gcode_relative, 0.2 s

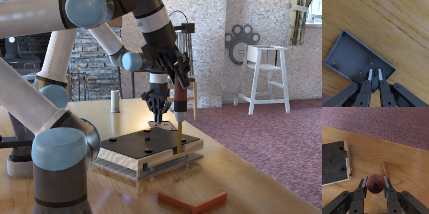R 369 -330 330, 45 12 -88, 26 -97 1, 33. L 569 422 36, -1 -1 -100, -51 86 0, 11. Camera -56 -1439 525, 32 92 -22, 95 -32 2

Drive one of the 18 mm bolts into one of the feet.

T1 G91 G1 X0.0 Y0.0 Z0.0 A0.0 B0.0 C0.0 S22.8
T2 G91 G1 X-1.0 Y0.3 Z-3.3
